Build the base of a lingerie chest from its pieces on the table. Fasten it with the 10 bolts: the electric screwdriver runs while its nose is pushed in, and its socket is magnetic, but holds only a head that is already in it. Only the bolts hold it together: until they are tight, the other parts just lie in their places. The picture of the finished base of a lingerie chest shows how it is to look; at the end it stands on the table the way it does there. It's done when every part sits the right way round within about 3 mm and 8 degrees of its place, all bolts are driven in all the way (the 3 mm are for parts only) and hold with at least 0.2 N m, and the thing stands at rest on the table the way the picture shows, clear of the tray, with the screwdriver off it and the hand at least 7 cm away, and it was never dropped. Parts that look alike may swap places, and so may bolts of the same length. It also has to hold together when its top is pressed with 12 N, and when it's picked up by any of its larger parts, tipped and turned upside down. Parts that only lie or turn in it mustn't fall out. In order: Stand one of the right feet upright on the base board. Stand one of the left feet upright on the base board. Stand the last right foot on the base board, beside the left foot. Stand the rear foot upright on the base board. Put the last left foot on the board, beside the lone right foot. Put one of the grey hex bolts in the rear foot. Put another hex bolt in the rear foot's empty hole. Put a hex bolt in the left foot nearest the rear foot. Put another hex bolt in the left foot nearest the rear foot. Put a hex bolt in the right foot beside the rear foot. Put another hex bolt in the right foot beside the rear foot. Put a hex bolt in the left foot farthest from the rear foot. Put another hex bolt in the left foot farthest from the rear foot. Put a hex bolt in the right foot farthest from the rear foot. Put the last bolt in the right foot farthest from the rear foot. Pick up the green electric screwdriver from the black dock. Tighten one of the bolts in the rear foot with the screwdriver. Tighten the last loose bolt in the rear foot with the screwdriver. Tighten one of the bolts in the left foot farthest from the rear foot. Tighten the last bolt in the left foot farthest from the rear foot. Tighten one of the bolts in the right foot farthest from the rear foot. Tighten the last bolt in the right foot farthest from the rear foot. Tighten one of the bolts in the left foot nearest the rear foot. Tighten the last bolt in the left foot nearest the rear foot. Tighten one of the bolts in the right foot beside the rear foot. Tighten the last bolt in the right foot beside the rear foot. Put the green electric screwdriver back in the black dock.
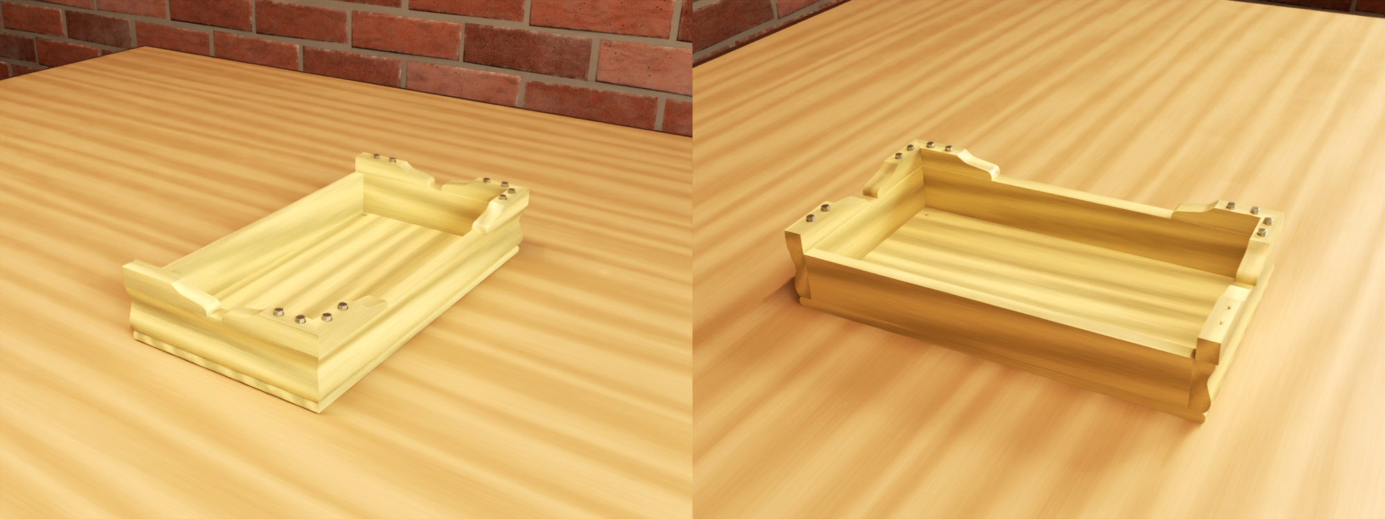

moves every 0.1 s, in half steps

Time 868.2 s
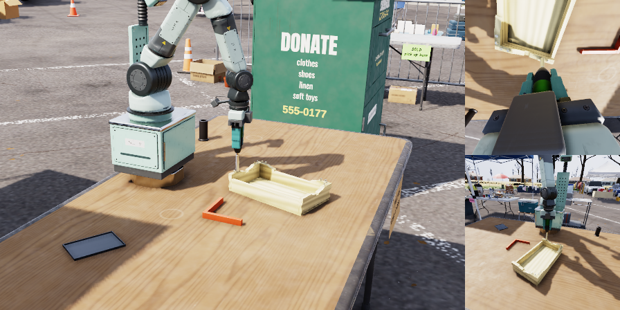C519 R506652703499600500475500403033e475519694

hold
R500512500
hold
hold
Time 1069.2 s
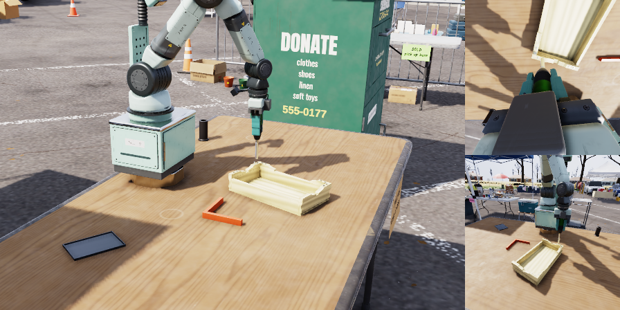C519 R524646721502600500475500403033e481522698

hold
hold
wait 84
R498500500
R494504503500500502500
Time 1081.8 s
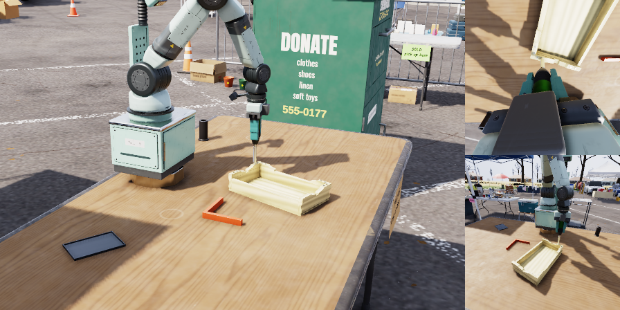C519 R523650722501600499475500403033e484523700

R500508500
hold
hold
hold
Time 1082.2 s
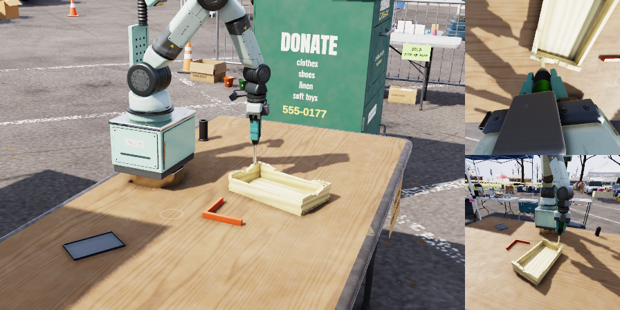C519 R523651722501600499475500403033e484524700

hold
hold
R500508500
hold
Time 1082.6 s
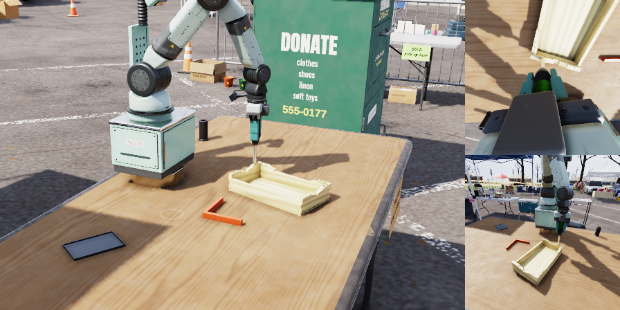C519 R523651722501600499475500403033e484524700

hold
hold
hold
hold
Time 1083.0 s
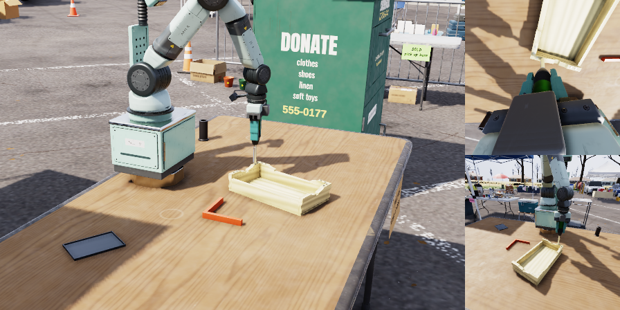C519 R523651722501600499475500403033e484524700

hold
hold
R500506500
R500508500
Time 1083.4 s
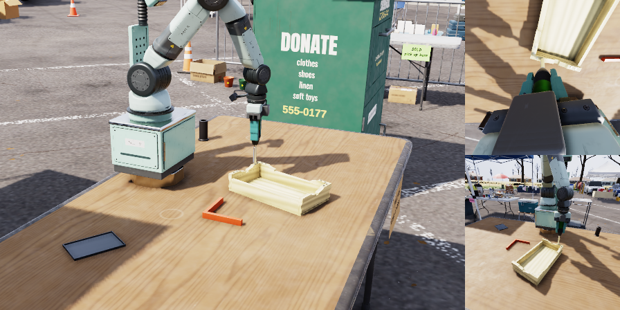C519 R523651722501600499475500403033e484524700

hold
hold
hold
hold
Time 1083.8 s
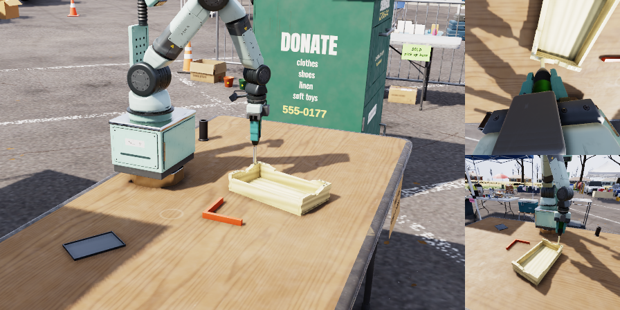C519 R523651722501600499475500403033e484524700

hold
hold
hold
R500508500
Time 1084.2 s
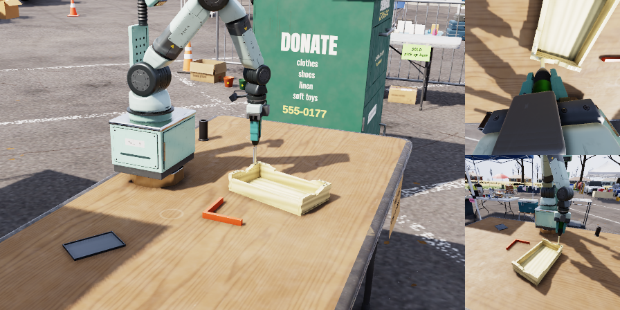C519 R523651722501600499475500403033e484524700

hold
hold
hold
R500508500
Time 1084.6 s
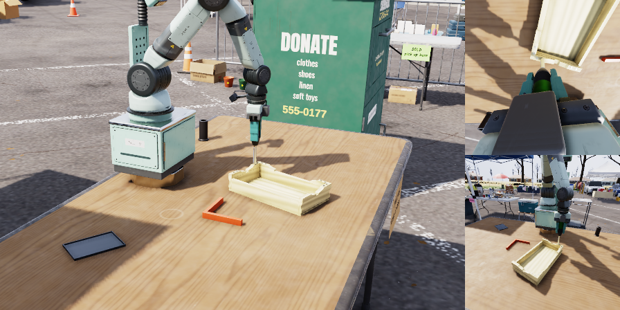C519 R523652722501600499475500403033e485524700

hold
R500508500
R500510500
hold
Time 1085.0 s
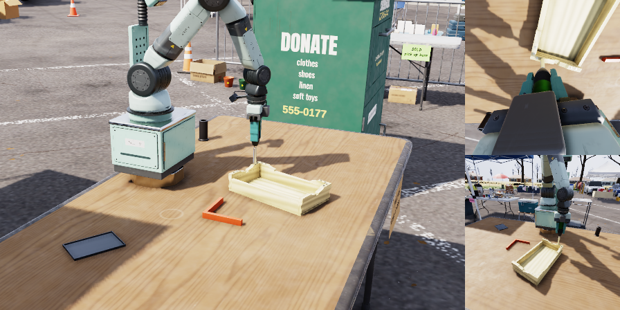C519 R523652722501600499475499403033e485524700

R500510498
R500512498
hold
hold
